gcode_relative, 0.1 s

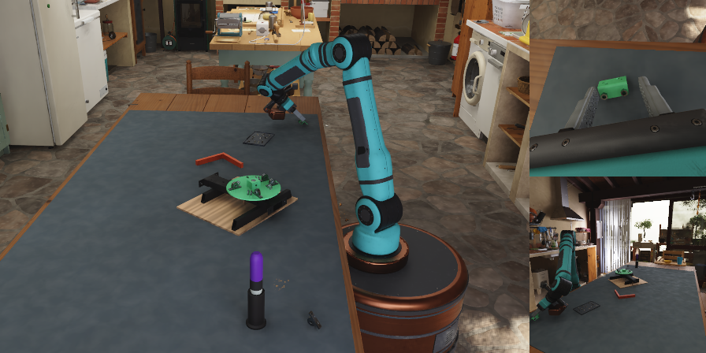R 369 -591 39, -66 -24 -71, -34 94 0, 59. Base. Camera 379 1782 846, 6 -90 -43, -100 -7 1

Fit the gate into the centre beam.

G91 G1 X0.6 Y-1.8 Z0.0 A0.0 B0.0 C0.0 S61.8
